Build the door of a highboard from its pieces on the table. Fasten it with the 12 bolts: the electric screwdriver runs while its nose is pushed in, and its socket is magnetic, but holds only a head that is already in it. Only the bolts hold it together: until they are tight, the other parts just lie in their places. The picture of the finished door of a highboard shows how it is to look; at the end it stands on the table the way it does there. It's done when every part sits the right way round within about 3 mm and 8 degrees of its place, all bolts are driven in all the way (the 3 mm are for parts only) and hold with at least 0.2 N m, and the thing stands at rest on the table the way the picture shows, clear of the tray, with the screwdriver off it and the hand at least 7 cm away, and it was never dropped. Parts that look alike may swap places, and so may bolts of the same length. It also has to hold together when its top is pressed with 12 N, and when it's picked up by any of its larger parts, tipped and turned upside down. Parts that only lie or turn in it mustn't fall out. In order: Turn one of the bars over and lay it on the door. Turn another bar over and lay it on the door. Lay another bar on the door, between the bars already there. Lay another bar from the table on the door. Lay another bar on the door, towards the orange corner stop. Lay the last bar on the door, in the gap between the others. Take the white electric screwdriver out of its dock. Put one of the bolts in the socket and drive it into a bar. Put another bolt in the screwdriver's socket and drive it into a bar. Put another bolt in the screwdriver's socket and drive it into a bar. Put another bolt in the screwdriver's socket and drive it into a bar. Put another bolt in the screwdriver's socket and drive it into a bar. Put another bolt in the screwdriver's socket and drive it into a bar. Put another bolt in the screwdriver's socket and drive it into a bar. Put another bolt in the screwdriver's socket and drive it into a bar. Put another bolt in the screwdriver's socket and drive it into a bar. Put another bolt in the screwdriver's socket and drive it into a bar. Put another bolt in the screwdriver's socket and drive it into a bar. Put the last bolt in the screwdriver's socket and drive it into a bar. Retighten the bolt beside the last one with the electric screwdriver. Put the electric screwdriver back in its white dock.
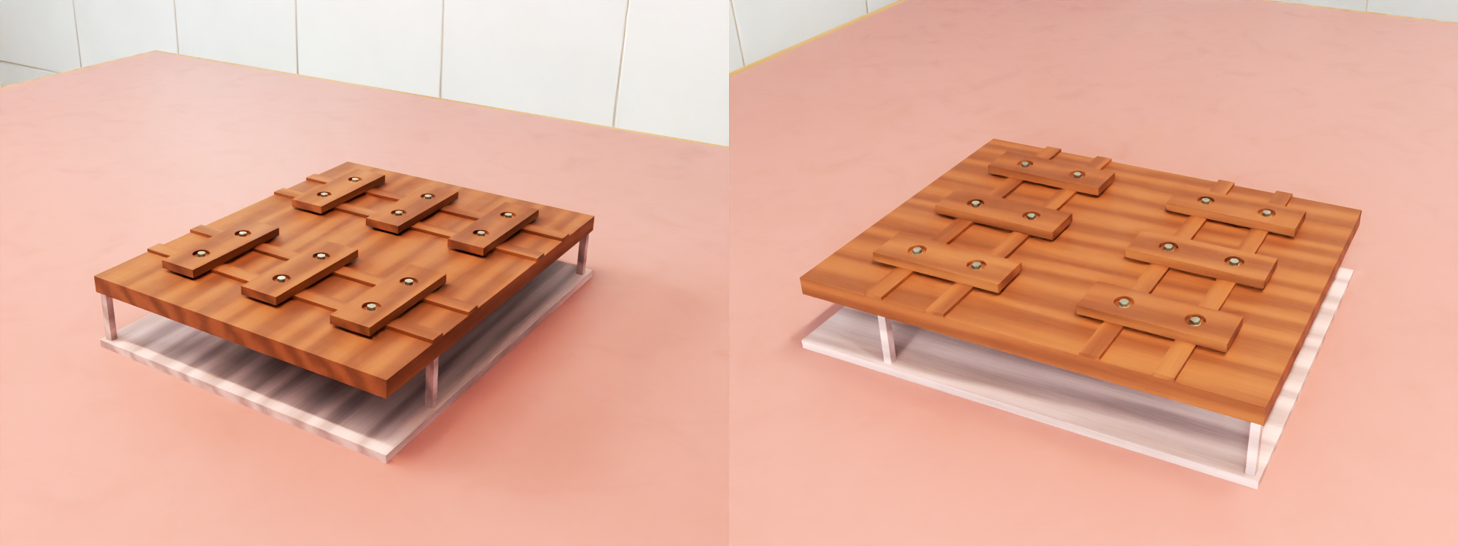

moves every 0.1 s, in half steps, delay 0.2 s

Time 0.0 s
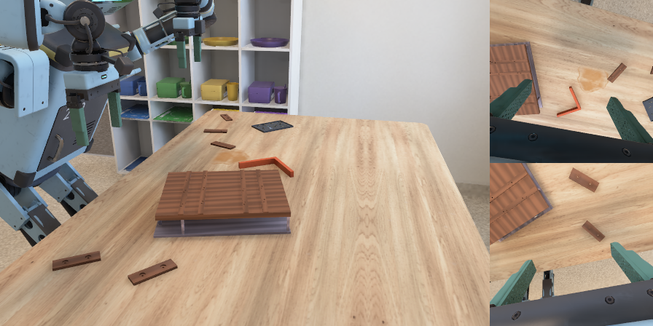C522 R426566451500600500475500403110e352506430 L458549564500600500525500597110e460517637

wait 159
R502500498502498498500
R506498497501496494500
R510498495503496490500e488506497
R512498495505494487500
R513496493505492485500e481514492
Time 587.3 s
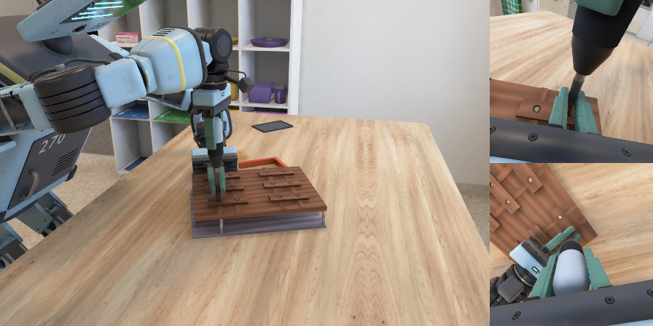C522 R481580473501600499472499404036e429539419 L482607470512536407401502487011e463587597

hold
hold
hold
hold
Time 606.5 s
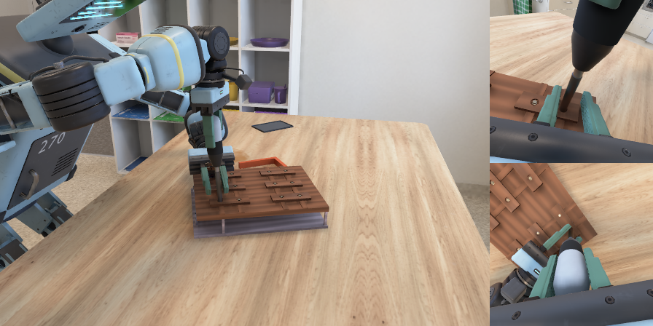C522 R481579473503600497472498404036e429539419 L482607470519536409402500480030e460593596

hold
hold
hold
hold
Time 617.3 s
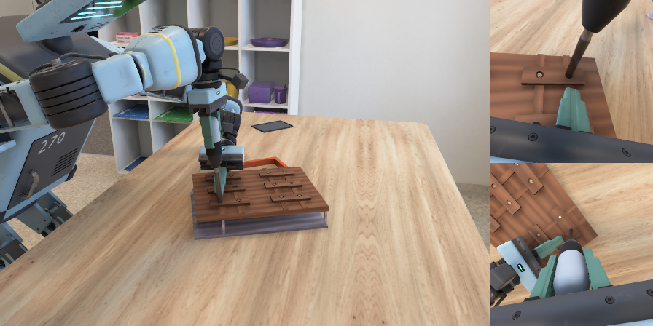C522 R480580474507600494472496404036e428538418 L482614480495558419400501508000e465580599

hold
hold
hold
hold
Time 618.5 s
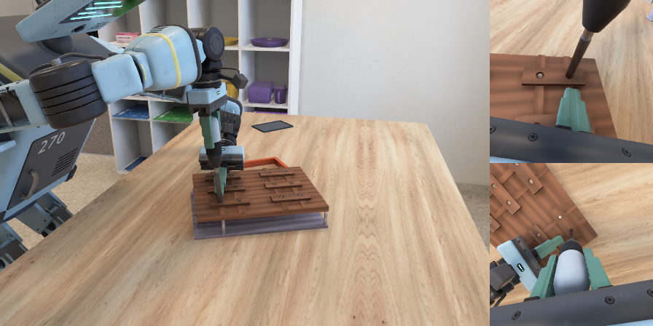C522 R480580474507600494472496404036e428538418 L482614480495557418400502508000e465580599

hold
hold
hold
hold
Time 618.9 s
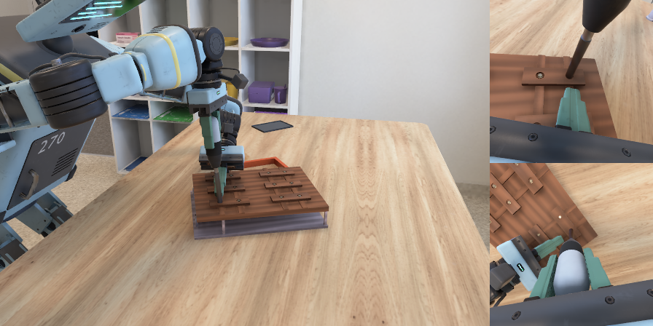C522 R480580474507600494472496404036e428538418 L482614480495557418400502508000e465580599

hold
hold
hold
hold
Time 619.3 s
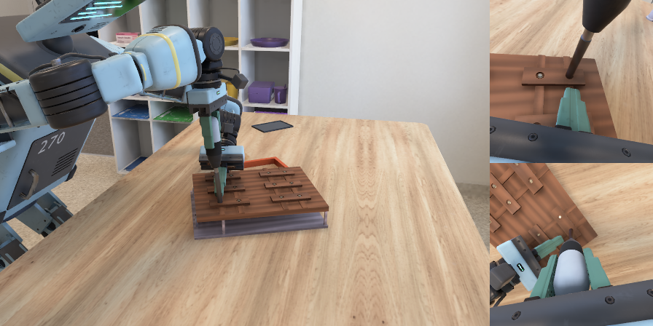C522 R480580474507600494472496404036e428538418 L482614480495557418400502508000e465580599

hold
hold
hold
hold
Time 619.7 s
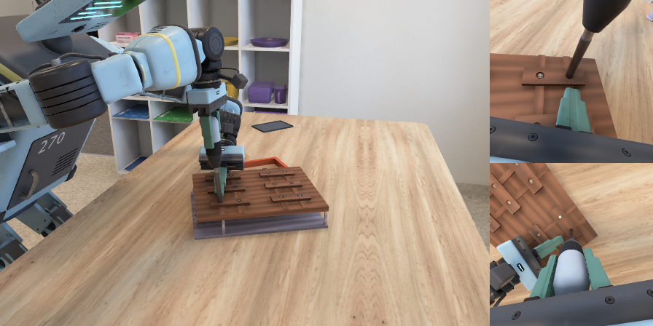C522 R480580474507600494472496404036e428538418 L482614480495557418400502508000e465580599

hold
hold
hold
hold
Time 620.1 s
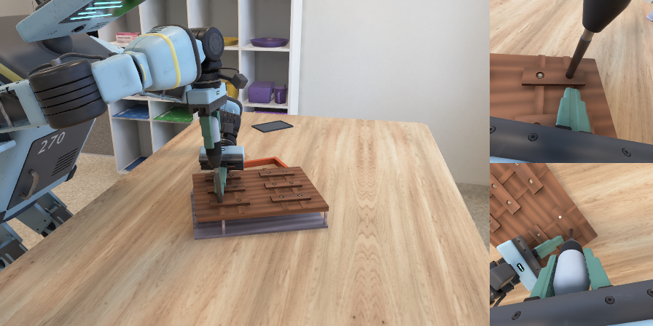C522 R480580474507600494472497404036e428538418 L482614480495557418400502508000e465580599

hold
hold
hold
hold
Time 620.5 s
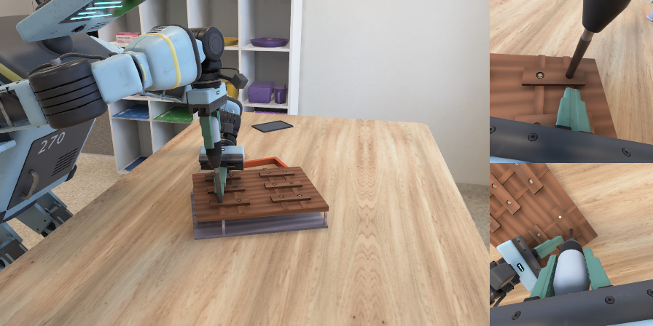C522 R480580474507600494472496404036e428538418 L482614480495557418400502508000e465580599

hold
hold
hold
hold
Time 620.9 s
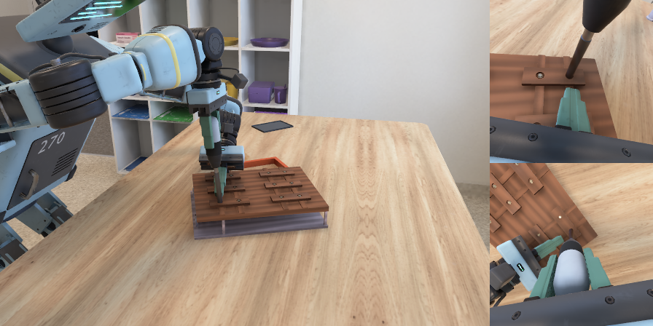C522 R480580474507600494472496404036e428538418 L482614480495557418400502508000e465580599

hold
hold
hold
hold
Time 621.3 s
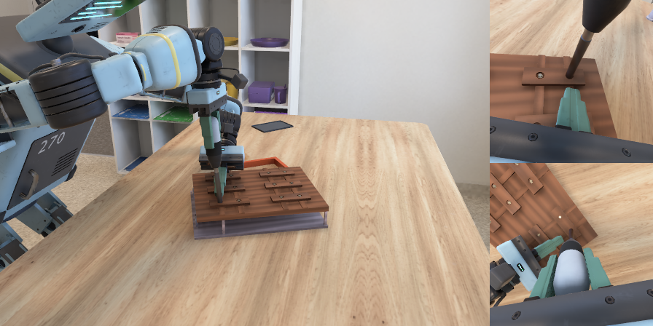C522 R480580474507600494472497404036e428538418 L482614480495557418400502508000e465580599

hold
hold
hold
hold
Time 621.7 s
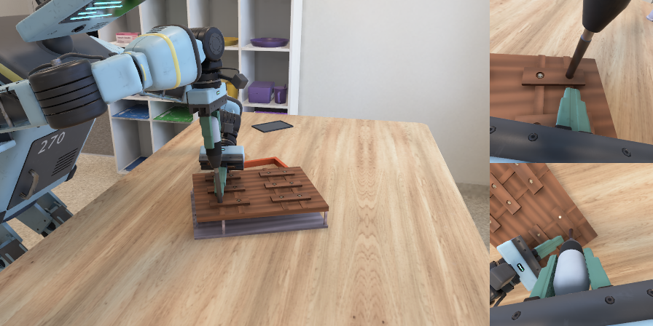C522 R480580474507600494472497404036e428538418 L482614480495557418400502508000e465580599

hold
hold
hold
hold
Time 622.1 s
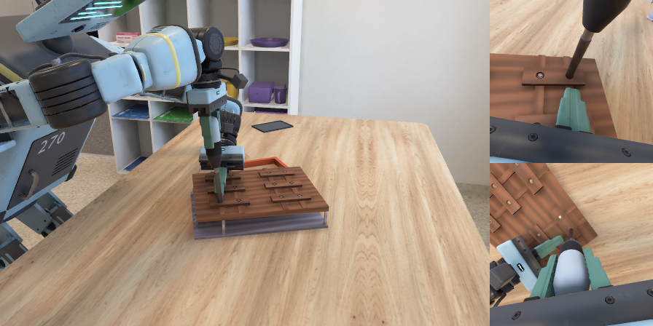C522 R480580474507600494472496404036e428538418 L482614480495557418400502508000e465580599

hold
hold
hold
hold
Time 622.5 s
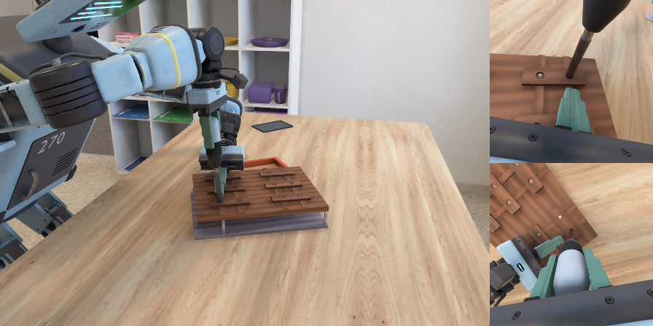C522 R480580474507600494472496404036e428538418 L482614480495557418400502508000e465580599

hold
R502504500
R500502500504500504500
R498500500504500502500
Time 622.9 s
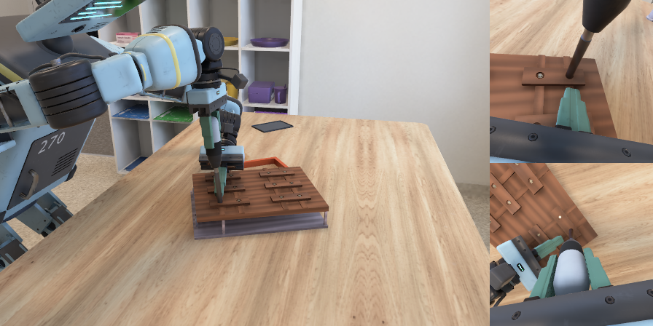C522 R480580474507600494472496404036e428538418 L482614480495557418400502508000e465580599

R498498500
R498496500504500502500
R496496500504500500500
R494496503
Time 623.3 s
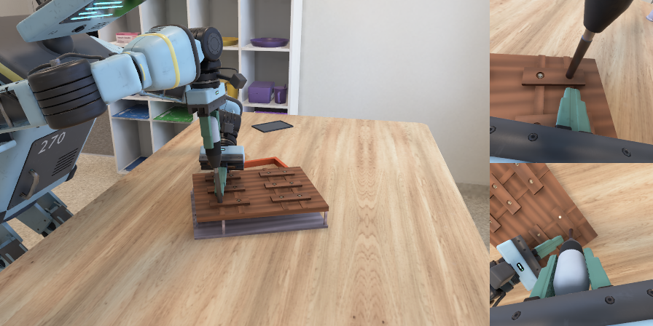C522 R480580474508599494471497404036e428537417 L482614480495557418400502508000e465580599

R494492503504500500500
R494490503
hold
hold
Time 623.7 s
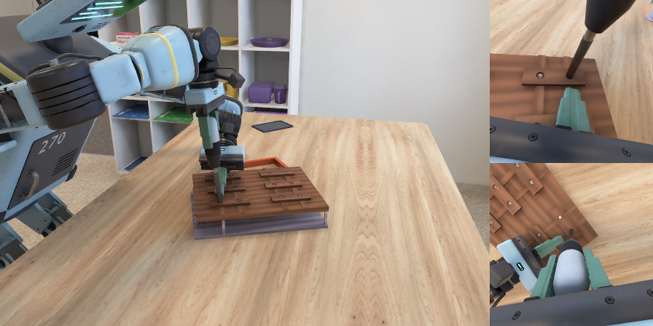C522 R479580474510599494471497404036e427537417 L482614480494557418400501508000e465580599

hold
hold
hold
R496492502502498502500
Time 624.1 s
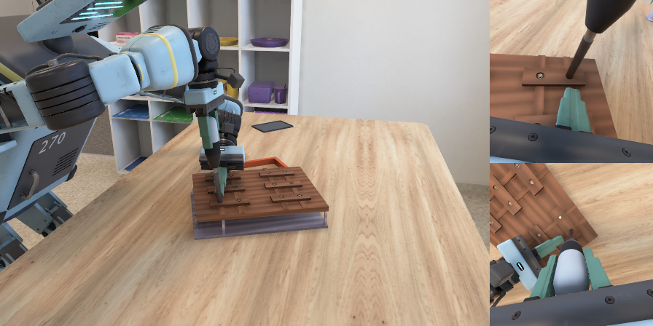C522 R479580474510599494471498404036e427537417 L482614480494557418400501508000e465580599

hold
R498490502502500504500
R500490502503500506500
R500490502
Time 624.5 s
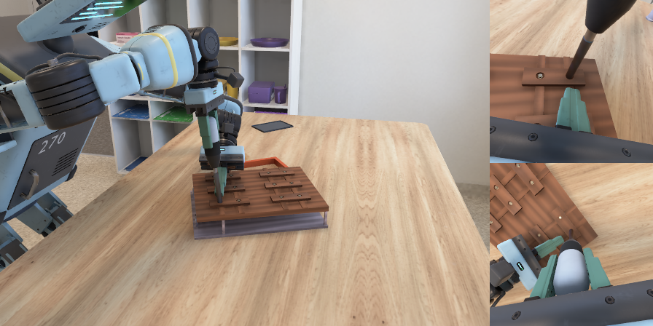C522 R479579474510599494471497404036e427537417 L482614480494557418400501508000e465580599

R502488502503500508500
hold
R502488502503500508500
hold
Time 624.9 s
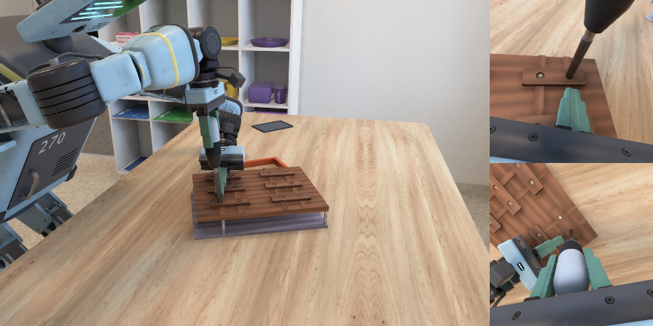C522 R480579474509599494471497404036e428537417 L482614480495557418400502508000e465580599

R502488502
R502488504503500508500
hold
hold
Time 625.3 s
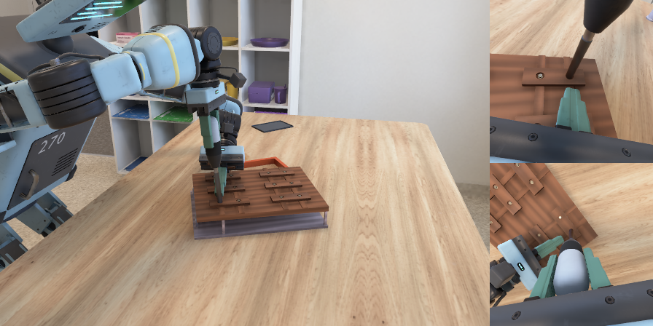C522 R480579474508599494471497404036e428537418 L482614480495557418400502508000e465580599

hold
R500488502
R498488502504500504500
hold
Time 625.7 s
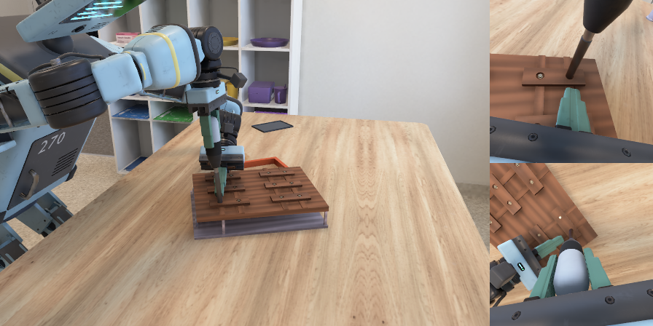C522 R480579474508599494472496404036e428537418 L482614480495557418400502508000e465580599

R496486502504500502500
R496486502
R494486503504500500500
hold
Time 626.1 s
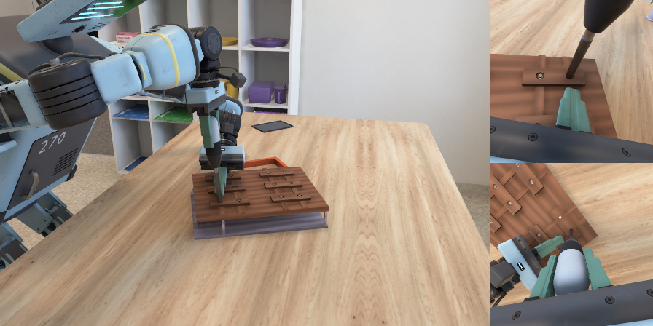C522 R480579474509599494471497404036e428537417 L482614480494557418400501508000e465580599

R494486503504500500500
hold
hold
hold
